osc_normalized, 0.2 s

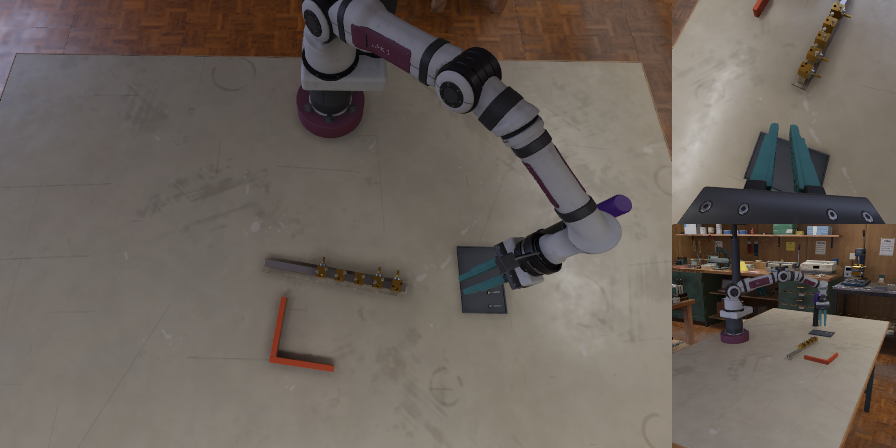R 459 278 85, 18 -43 -89, -97 -22 -9, 16. Camera 559 9 781, -30 1 -95, -1 100 1

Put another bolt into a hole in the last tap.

[0.019, 0.158, -0.039, 0.288, 0.092, -0.060, 0.60]
